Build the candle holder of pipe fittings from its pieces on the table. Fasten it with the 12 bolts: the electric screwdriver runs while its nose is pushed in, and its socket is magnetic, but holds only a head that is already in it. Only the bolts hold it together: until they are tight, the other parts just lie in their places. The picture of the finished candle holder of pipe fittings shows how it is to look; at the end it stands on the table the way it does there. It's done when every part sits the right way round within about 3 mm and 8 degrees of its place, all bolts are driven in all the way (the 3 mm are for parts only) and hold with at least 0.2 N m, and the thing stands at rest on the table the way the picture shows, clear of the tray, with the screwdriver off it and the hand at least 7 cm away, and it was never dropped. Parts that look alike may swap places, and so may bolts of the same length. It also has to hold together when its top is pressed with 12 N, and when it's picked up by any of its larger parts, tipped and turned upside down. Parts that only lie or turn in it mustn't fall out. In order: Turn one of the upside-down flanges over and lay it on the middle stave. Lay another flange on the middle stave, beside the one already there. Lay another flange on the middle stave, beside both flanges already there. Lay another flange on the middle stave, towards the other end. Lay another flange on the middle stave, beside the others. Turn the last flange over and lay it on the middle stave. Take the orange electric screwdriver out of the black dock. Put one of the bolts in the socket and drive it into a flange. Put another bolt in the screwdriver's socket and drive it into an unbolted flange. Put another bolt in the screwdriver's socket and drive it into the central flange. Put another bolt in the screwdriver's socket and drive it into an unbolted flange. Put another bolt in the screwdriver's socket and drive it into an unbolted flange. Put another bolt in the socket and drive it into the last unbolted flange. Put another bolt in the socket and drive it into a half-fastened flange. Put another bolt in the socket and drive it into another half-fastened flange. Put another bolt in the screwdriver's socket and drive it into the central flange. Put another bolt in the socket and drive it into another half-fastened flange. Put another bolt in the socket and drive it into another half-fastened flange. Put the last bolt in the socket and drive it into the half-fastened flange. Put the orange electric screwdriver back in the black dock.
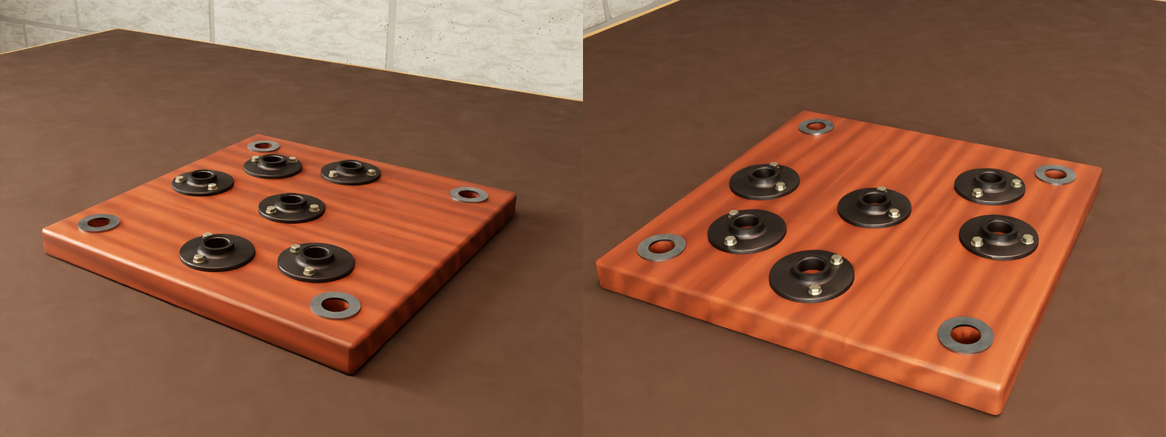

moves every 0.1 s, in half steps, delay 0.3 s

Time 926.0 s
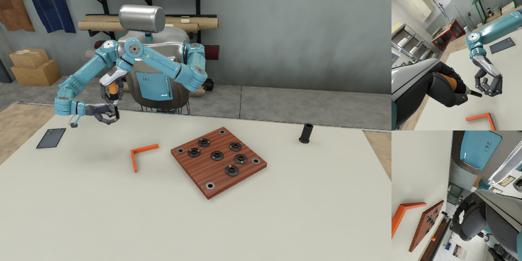C539 R408660459580537453551500586000t518540606i519554608m506545565e335650524 L413629456493600498583507556022t515477624i524439625m506443626e495623485

L506506502500500506500
L510510503499500510500
L511510504499502510500
L510510503500502508500
L506504502
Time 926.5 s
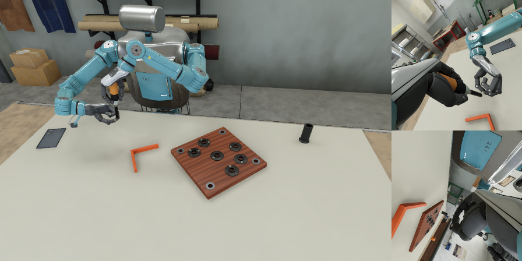C539 R408660459580537453551500586000t518540606i519554608m506545565e335650524 L414630456490599498582510556022t515477624i524439625m507443626e496624484

L504502501499500502500
hold
L500498500
Li499507498
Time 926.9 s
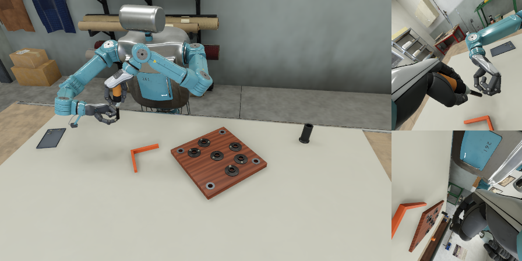C539 R408660459580537453551500586000t518540606i519554608m506545565e335650524 L416632456485599498582514555022t515477624i524439625m507443626e500629485

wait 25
Rt501502499
hold
hold
Rt500502499
